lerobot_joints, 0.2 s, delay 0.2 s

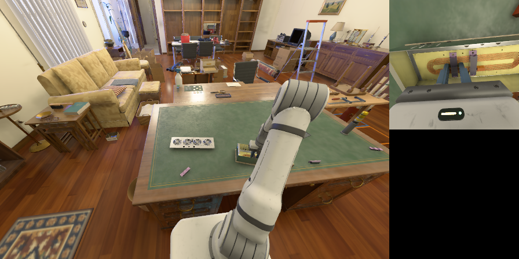R joints 37 36 111 0 34 162, 461 -300 30, 0 0 -100, -33 -94 0, 24. Torso joints 430. Base. Camera 7 140 709, 74 -9 -66, -12 -99 0
{"j1.pos": 36.7, "j2.pos": 35.8, "j3.pos": 111.0, "j4.pos": -0.3, "j5.pos": 33.6, "j6.pos": 162.5, "grip.pos": 22, "t1.pos": 429.9, "forward.pos": 0.0, "left.pos": 0.0, "turn_left.pos": 0.0}

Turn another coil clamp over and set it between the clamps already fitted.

{"j1.pos": 36.7, "j2.pos": 35.6, "j3.pos": 110.9, "j4.pos": -0.3, "j5.pos": 33.8, "j6.pos": 162.5, "grip.pos": 27, "t1.pos": 430.0, "forward.pos": 0.0, "left.pos": 0.0, "turn_left.pos": 0.0}
